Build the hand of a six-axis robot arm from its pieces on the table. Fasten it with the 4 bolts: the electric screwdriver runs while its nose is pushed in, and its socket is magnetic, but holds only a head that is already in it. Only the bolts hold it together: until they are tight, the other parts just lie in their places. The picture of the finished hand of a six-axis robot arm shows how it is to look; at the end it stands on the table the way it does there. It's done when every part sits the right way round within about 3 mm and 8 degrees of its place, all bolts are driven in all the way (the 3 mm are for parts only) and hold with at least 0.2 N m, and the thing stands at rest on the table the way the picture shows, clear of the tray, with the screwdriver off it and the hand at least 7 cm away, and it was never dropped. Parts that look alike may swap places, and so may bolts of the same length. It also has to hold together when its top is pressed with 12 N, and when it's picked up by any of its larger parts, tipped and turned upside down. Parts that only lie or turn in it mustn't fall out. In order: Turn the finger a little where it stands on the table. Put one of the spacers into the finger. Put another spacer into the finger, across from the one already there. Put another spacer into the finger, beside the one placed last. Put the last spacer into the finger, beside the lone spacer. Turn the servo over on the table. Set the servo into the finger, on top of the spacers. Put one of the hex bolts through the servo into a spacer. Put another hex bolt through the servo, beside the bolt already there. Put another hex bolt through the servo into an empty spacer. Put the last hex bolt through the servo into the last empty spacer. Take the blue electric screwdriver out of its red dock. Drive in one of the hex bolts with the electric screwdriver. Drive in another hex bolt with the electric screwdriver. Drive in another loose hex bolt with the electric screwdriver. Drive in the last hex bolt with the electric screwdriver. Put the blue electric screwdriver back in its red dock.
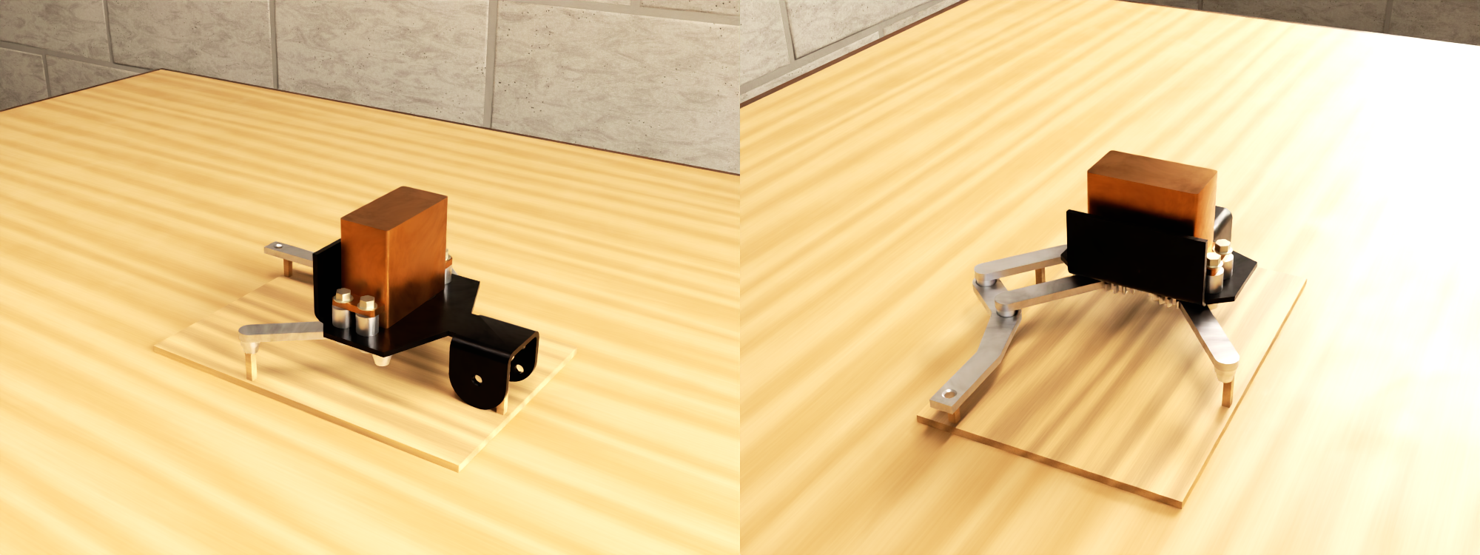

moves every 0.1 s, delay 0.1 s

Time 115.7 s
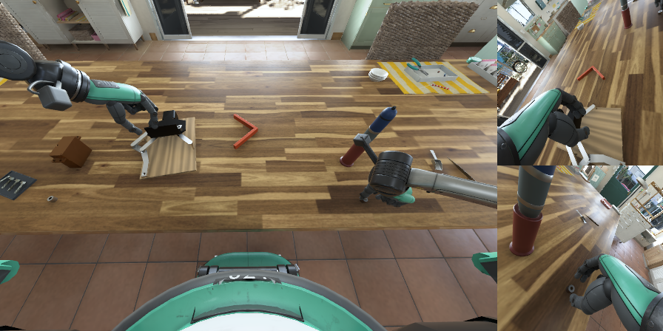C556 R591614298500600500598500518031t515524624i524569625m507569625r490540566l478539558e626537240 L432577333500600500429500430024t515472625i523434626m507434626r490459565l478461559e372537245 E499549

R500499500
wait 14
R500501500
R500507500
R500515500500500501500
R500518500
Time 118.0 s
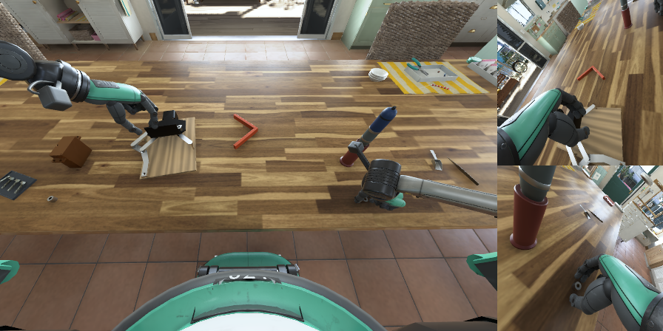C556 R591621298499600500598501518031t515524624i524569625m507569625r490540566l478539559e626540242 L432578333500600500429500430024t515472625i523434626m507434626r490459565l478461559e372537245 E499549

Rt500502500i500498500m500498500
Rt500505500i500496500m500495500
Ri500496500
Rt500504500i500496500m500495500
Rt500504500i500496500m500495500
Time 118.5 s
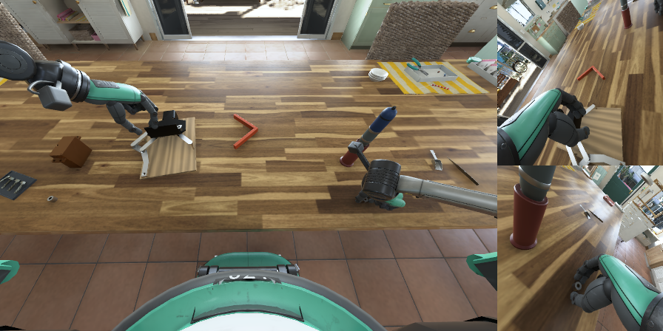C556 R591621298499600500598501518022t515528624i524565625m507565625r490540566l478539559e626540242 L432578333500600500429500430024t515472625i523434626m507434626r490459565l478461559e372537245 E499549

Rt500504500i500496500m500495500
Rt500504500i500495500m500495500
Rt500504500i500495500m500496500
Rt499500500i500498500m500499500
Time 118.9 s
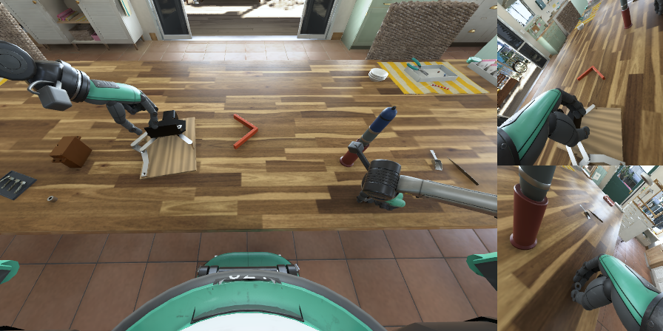C556 R591621298499600500598501518012t516532624i524560625m507559626r490540566l478539559e626540242 L432578333500600500429500430024t515472625i523434626m507434626r490459565l478461559e372537245 E499549

Rt500504498m499498498r500500499
Rt500507498i499499499m499497498r500500497l501500497
Ri499498499m500496499
Ri499497499r500500497
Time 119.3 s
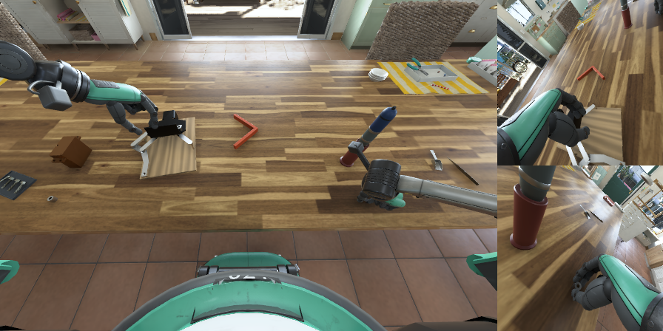C556 R591621298499600500598501518010t516534624i524559625m506558625r490540564l479539557e626540242 L432578333500600500429500430024t515472625i523434626m507434626r490459565l478461559e372537245 E499549

Rr500500497l500500498
Rl500500498
R500497500r500500497l500501498
R500492500r500501498l500501498
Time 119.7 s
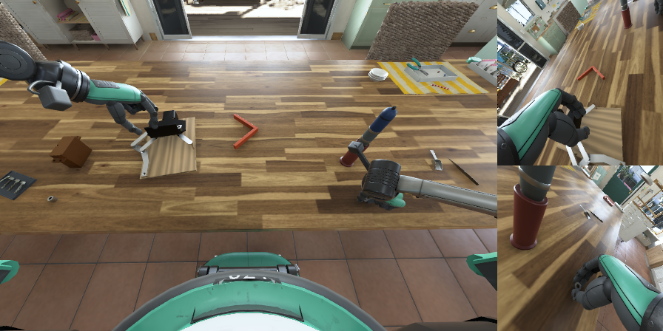C556 R591621298499600500598501518010t515534624i523559625m507558626r490540561l479540555e626540242 L432578333500600500429500430024t515472625i523434626m507434626r490459565l478461559e372537245 E499549

R500485500
R499478500r499501499
R499476500r499501499
R500480500
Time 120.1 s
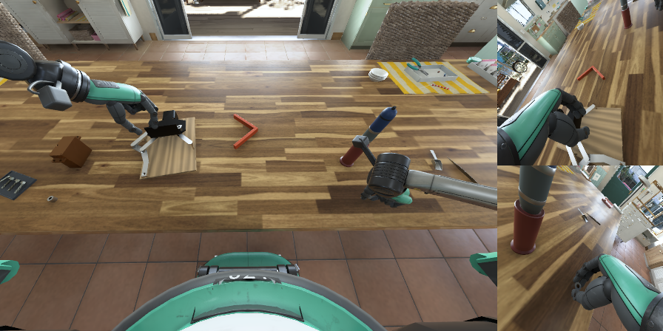C556 R591614298499600501598501518010t515533624i523559625m507558626r490541559l479540553e626538241 L432578333500600500429500430024t515472625i523434626m507434626r490459565l478461559e372537245 E499549

R500488500
R501494500
R500498500
hold
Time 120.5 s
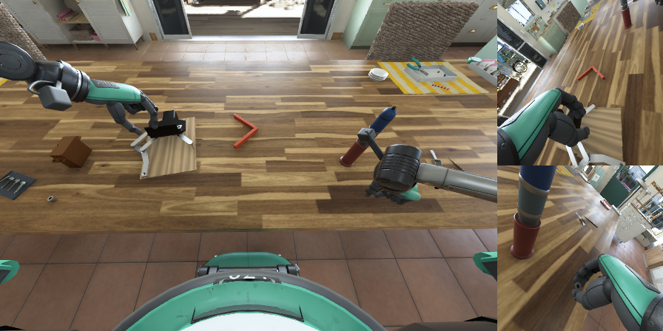C556 R591610298499600500598501518010t515533624i523559625m507558626r490542559l478540553e627536239 L432578333500600500429500430024t515472625i523434626m507434626r490459565l478461559e372537245 E499549

Rm499496498
hold
hold
B500503500
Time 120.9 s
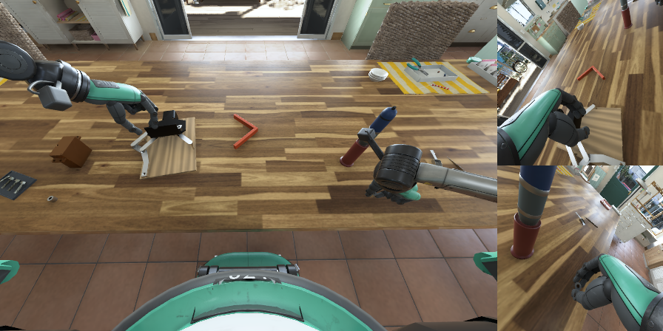C556 R591610298499600500598501518010t515533624i523559625m506558625r490542559l478540553e627536239 L432578333500600500429500430024t515472625i523434626m507434626r490459565l478461559e372537245 E499549

B500508500
B500515500
B500520500
Rm500497499 B500525500
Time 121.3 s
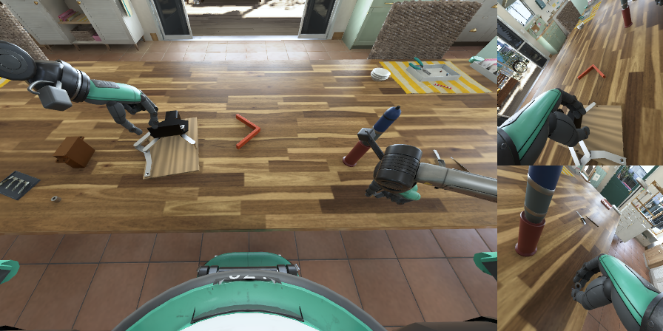C556 R590610298499600500598501518010t515533624i523559625m506558625r490542559l478540553e627536239 L432577333499600500429499430024t515472625i523434626m507434626r490459565l478461559e373537245 E499549

B500530500
Rt499506498 B500535500
B500540500
B500544500
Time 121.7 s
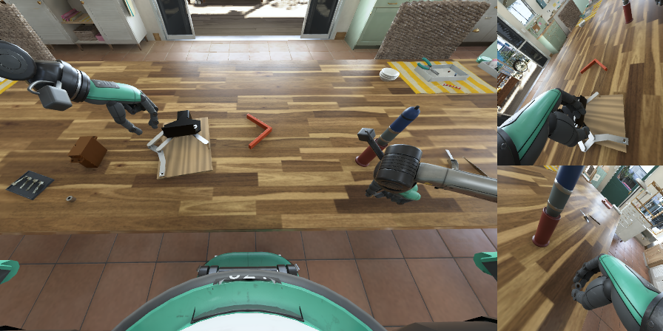C556 R590610298499600500598501518010t515534624i523559625m506558626r490542559l478540553e628536239 L432577333499600500429500430024t515472625i523434626m507434626r490459565l478461559e374537245 E499549

B500549500
Rt500505499 B500553500
B500556500
B500559501
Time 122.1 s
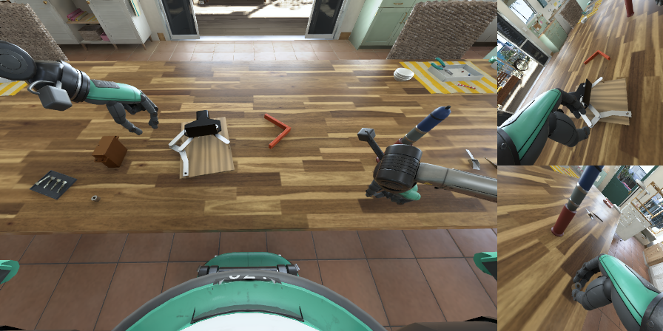C556 R590610298499600500598501518010t515533624i523559625m506558626r490542559l478540553e629536239 L432577333499600500429500430024t515472625i523434626m507434626r490459565l478461559e375537245 E499549

B500562501
B500564500
B500566500
B500568500
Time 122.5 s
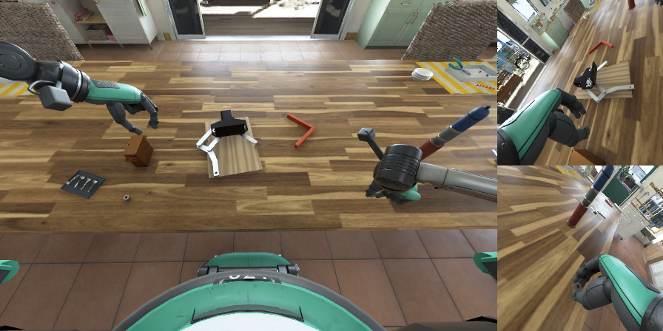C556 R591610298499600500598501518010t515533624i523559625m506558626r490542559l478540553e630536239 L432578333500600500429500430024t515472625i523434626m507434626r490459565l478461559e376537245 E499549

B500569500
B500569500
B500569500
B500568500
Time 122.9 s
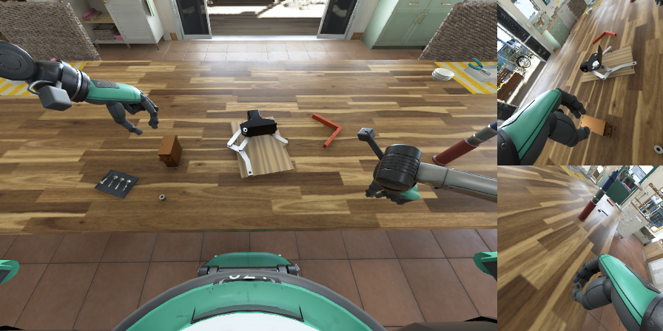C556 R591610298499600500598501518010t515533624i523559625m506558626r490542559l478540553e630536239 L432578333500600500429500430024t515472625i523434626m507434626r490459565l478461559e376537245 E499549

B500567500
B500566501
B500565500
B500562500
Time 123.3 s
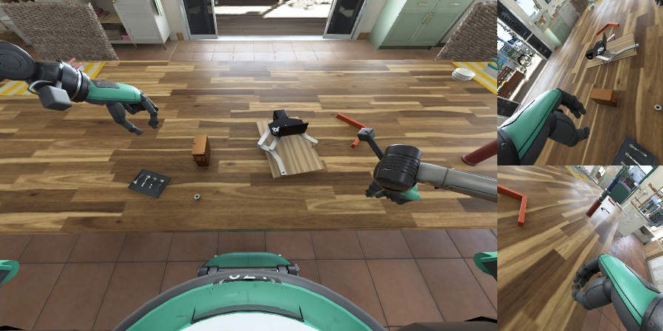C556 R591610298499600500598501518010t515533624i523559625m506558626r490542559l478540553e630536239 L432578333500600500429500430024t515472625i523434626m507434626r490459565l478461559e376537245 E499549

B500560500
B500556501
B500553500
B500549500
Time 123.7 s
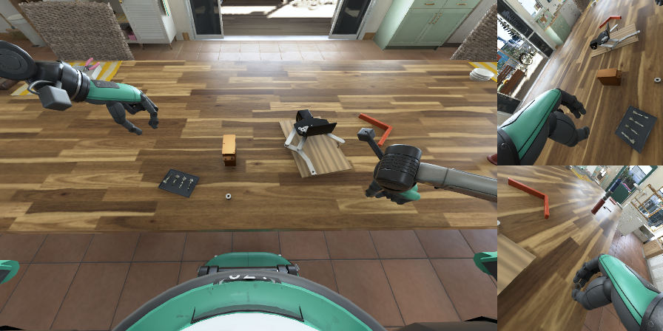C556 R591610298499600500598501518010t515533624i523559625m506558626r490542559l478540553e630536239 L432578333500600500429500430024t515472625i523434626m507434626r490459565l478461559e375537245 E499549

B500545500
B500540500
Rm500496498 B500536500
B500531500
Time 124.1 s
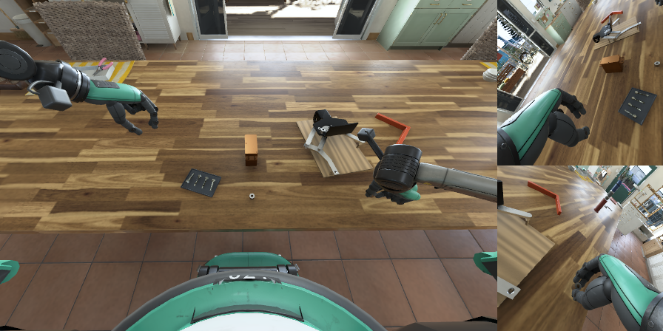C556 R591610298499600500598501518010t515533624i523559625m506558626r490542559l478540553e629536239 L432578333500600500429500430024t515472625i523434626m507434626r490459565l478461559e375537245 E499549

B500526500
B500520500
B500515500
B500509500
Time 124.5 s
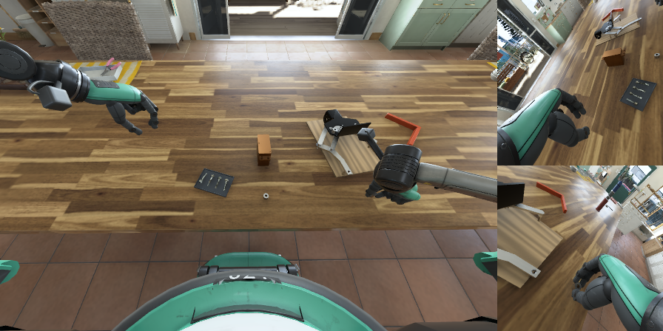C556 R591610298499600500598501518010t515533624i523559625m506557625r490542559l478540553e628536239 L432578333500600500429500430024t515472625i523434626m507434626r490459565l478461559e374537245 E499549

Rt500506498
hold
Rm500497499
hold
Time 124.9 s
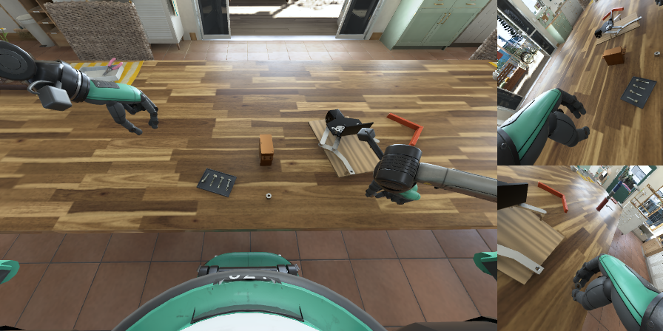C556 R591610298499600500598501518010t515533624i523559625m506558625r490542559l478540553e627536239 L432577333500600500429500430024t515472625i523434626m507434626r490459565l478461559e372537245 E499549

hold
hold
hold
hold
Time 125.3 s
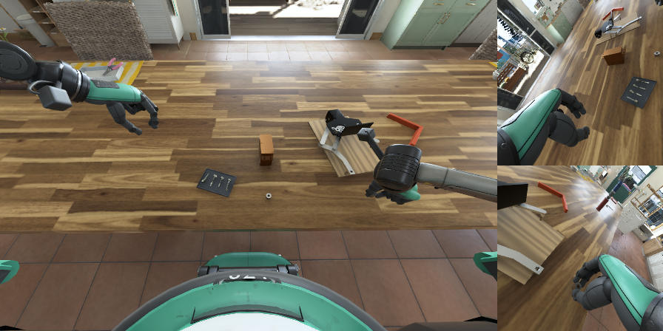C556 R591610298499600500598501518010t515533624i523559625m506558625r490542559l478540553e627536239 L432578333500600500429500430024t515472625i523434626m507434626r490459565l478461559e373537245 E499549

hold
hold
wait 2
Rm500496498
hold
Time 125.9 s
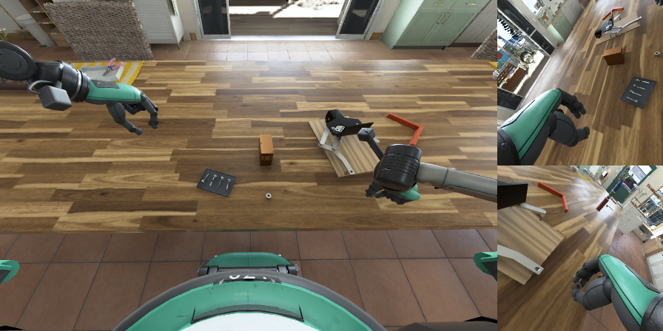C556 R591610298499600500598501518010t515533624i523559625m506558625r490542559l478540553e627536239 L432578333500600500429500430024t515472625i523434626m507434626r490459565l478461559e372537245 E499549

hold
hold
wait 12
Rt501506499
R501496504500499500500
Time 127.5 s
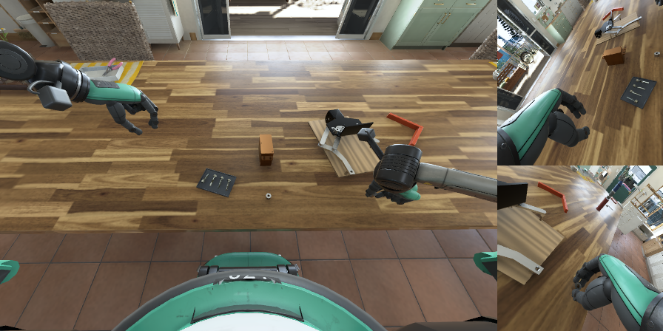C556 R591610298499600500598501518010t515533624i523559625m506557625r490542559l478540553e627536239 L432578333500600500429500430024t515472625i523434626m507434626r490459565l478461559e372537245 E499549

R502490512500498500500m500497499
R505482523500497500500t500506498
R508474533500496500500
R509470539500494500500
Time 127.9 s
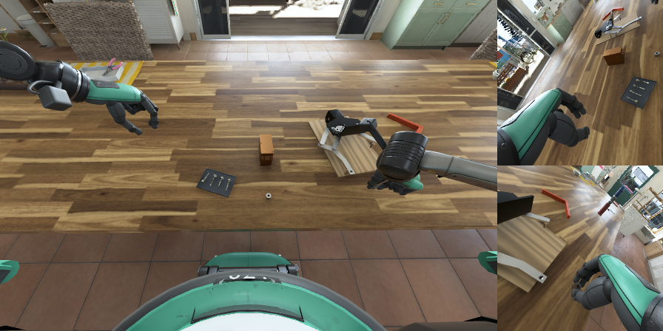C556 R592605304499600500598501521010t515533624i523559625m506558625r490542559l478540553e626536240 L432577333500600500429500430024t515472625i523434626m507434626r490459565l478461559e372537245 E499549

R509469543500493500500
R510472546501493500500
R510475549501493500500
R510480551501493499500t499505499
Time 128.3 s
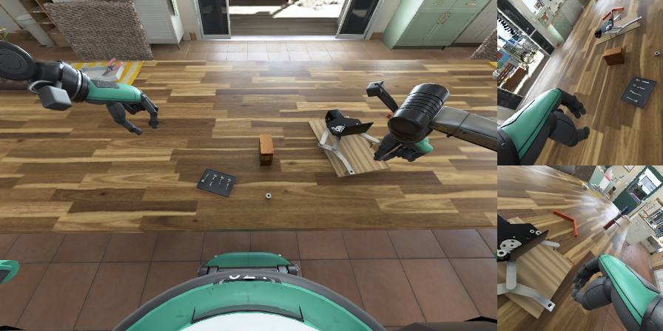C556 R596593322499600500595501530010t515533624i523559625m506558625r490542559l478540553e625537246 L432577333500600500429500430024t515472625i523434626m507434626r490459565l478461559e372537245 E499549

R510483552501493499500
R510487553501493499500
R510490553501492500500
R510496554501492500500
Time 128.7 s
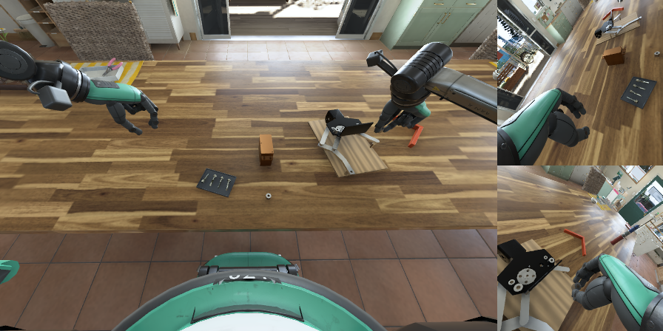C556 R601586343500600500592500540010t515533624i523559625m506558625r490542559l478540553e621541257 L432577333500600500429500430024t515472625i523434626m507434626r490459565l478461559e372537245 E499549

R511502554501492499500
R510510549501493499500
R509516542501494499500
R506520529501496500500
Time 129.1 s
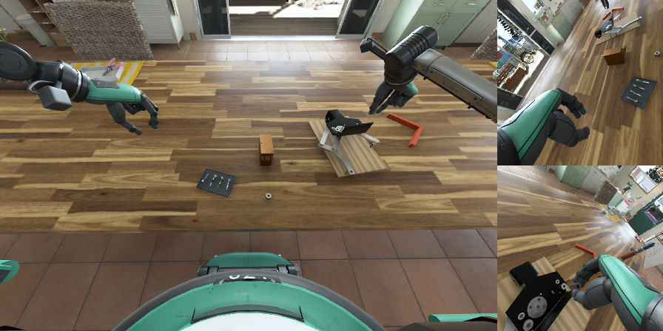C556 R605588364499600499587501549010t515533624i523559625m506558625r490542559l478540553e614544270 L432578333500600500429500430024t515472625i523434626m507434626r490459565l478461559e372537245 E499549

R503522514
R501517503t500506498
R500509499502500499500
hold
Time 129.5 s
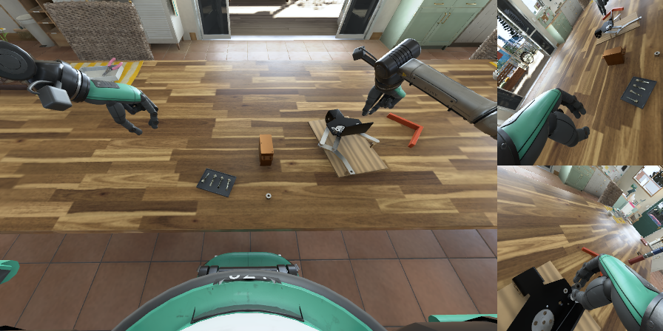C556 R606595369499600500586501551010t515533624i523559625m506558625r490542559l478540553e610546274 L432578333500600500429500430024t515472625i523434626m507434626r490459565l478461559e372537245 E499549

hold
hold
Rm500496498
hold
hold
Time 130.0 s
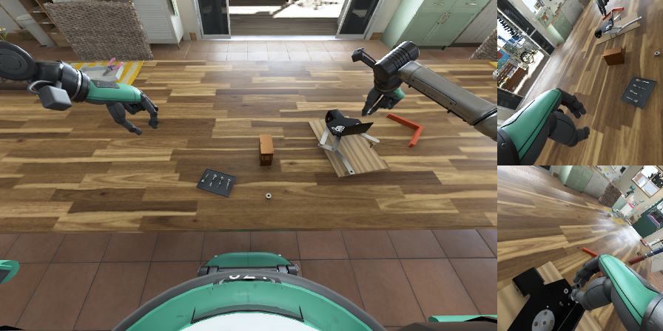C556 R606596369500600501586500551010t515533624i523559625m506558625r490542559l478540553e610547274 L432578333500600500429500430024t515472625i523434626m507434626r490459565l478461559e372537245 E499549

hold
Rt501506499
hold
Rm500497499
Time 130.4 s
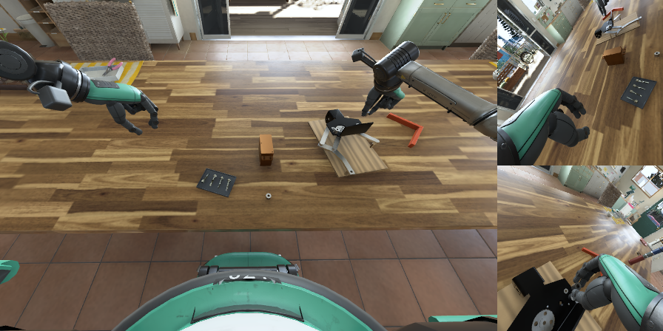C556 R606596369500600501586500551010t515533624i523559625m506557625r490542559l478540553e610547274 L432578333500600500429500430024t515472625i523434626m507434626r490459565l478461559e372537245 E499549

Rt500506498
hold
hold
hold
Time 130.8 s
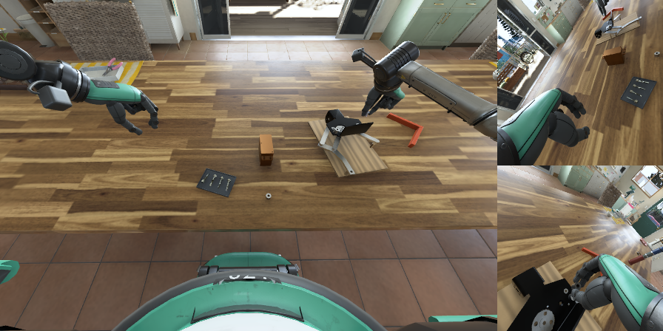C556 R606596369500600501586500551010t515533624i523559625m506558625r490542559l478540553e610547274 L432578333500600500429500430024t515472625i523434626m507434626r490459565l478461559e372537245 E499549

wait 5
R500501500
R501507499
R501514499t499505499
R501518500
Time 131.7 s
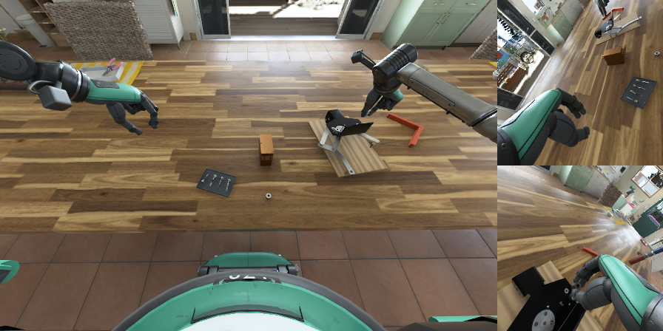C556 R606597369500600501586500551010t515533624i523559625m506558625r490542559l478540553e610547274 L432578333500600500429500430024t515472625i523434626m507434626r490459565l478461559e372537245 E499549

R500518500
R499516500
R499513500
R500507500t500506498
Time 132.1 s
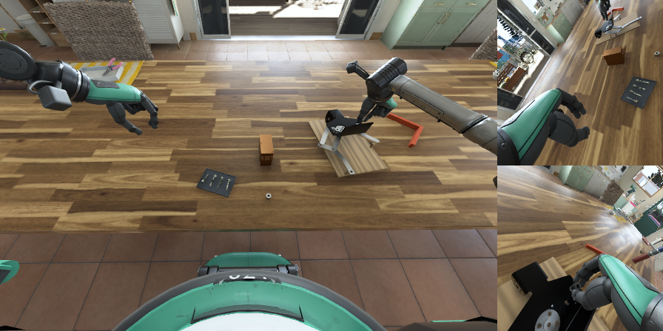C556 R606604369500600501586500551010t515533624i523559625m506558625r490542559l478540553e609549273 L432578333500600500429500430024t515472625i523434626m507434626r490459565l478461559e372537245 E499549

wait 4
R500500500
hold
hold
Rt501505499
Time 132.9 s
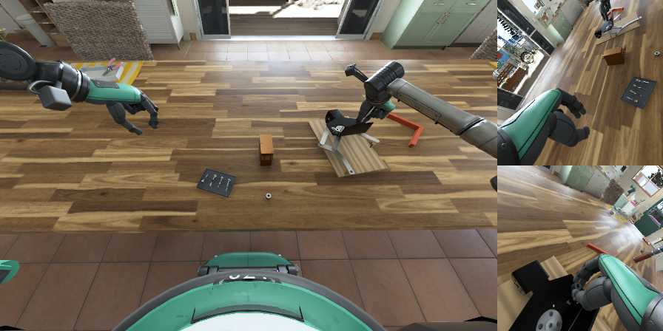C556 R606606369500600501586500551010t515533624i523559625m506558625r490542559l478540553e609550274 L432578333500600500429500430024t515472625i523434626m507434626r490459565l478461559e372537245 E499549

Rm500496498
hold
hold
hold
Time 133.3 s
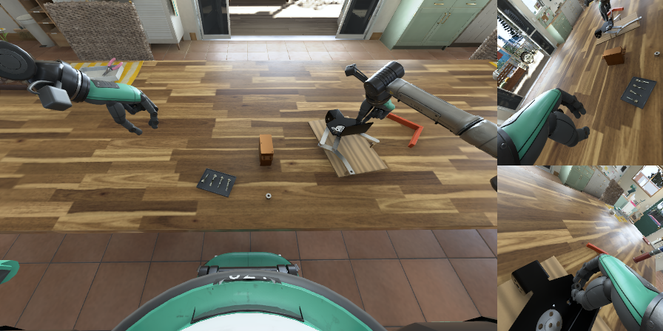C556 R606606369500600501586500551010t516533624i523559625m507557625r490542559l478540553e609550274 L432578333500600500429500430024t515472625i523434626m507434626r490459565l478461559e372537245 E499549

Rm499497499
hold
Rt499506499
hold
hold
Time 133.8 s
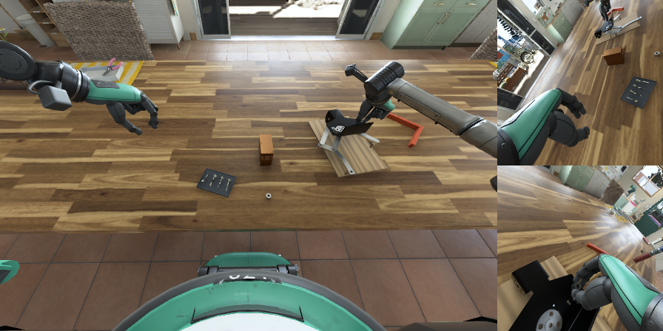C556 R606606369500600501586500551010t515533624i523559625m506557625r490542559l478540553e609550274 L432578333500600500429500430024t515472625i523434626m507434626r490459565l478461559e372537245 E499549

Rt500506498
hold
hold
R500500500
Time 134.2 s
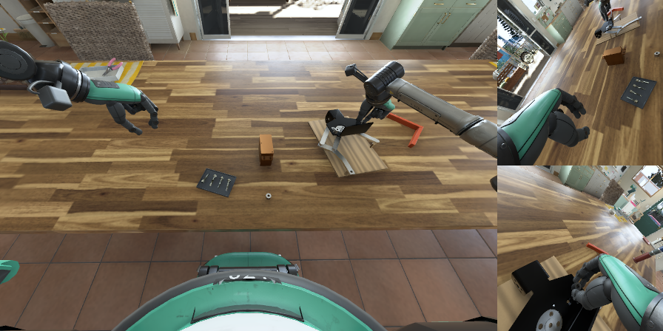C556 R606606369500600501586500551010t515533624i523559625m506557625r490542559l478540553e609550274 L432578333500600500429500430024t515472625i523434626m507434626r490459565l478461559e372537245 E499549

R500502500
R501503500
R501503500
R501502500
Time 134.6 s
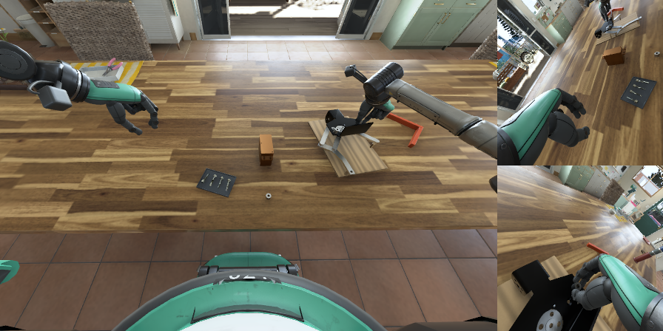C556 R606606370500600501586500551010t515533624i523559625m506557625r490542559l478540553e609550274 L432578333500600500429500430024t515472625i523434626m507434626r490459565l478461559e372537245 E499549

R500502500
hold
hold
hold
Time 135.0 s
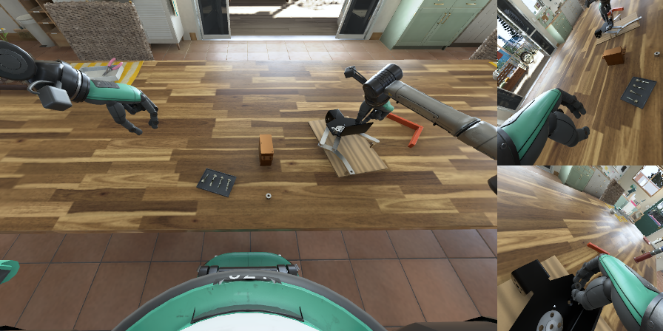C556 R607607370500600501586500551009t515534624i523559625m506557625r490542559l478540553e609550274 L432578333500600500429500430024t515472625i523434626m507434626r490459565l478461559e372537245 E499549

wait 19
R500499500
hold
R500500500t499506498
R500501499
R500502499
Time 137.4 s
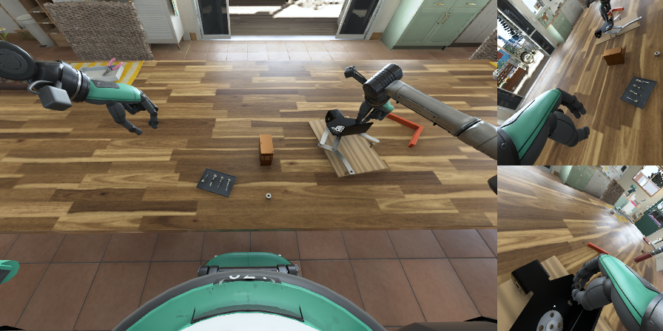C556 R607607370500600501586500551010t515533624i523559625m506557625r490542559l478540553e609550274 L432578333500600500429500430024t515472625i523434626m507434626r490459565l478461559e372537245 E499549

hold
hold
R500500500t500505499
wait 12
Rt501506499
hold
hold
Rt500506498
hold
hold
hold
hold
Rt500505499m500498499
Rt500502500i500499500m500499500
Rt500499500i500501500m500501500
Ri500501500m500501500
Rt500498500i500502500m500502500
Rt500498500i500503500m500502500
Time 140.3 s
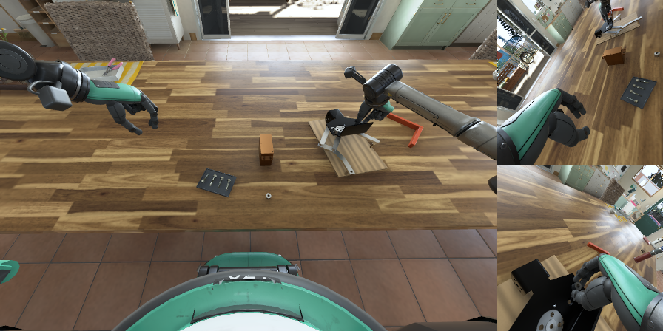C556 R607607370500600501586500551012t515532624i523560625m506559625r490542559l478540553e609550274 L432578333500600500429500430024t515472625i523434626m507434626r490459565l478461559e372537245 E499549

Rt500496500i500505500m500505500
Rm500506500r500498503l500500502
Ri500503500r500499505
Rl501498503
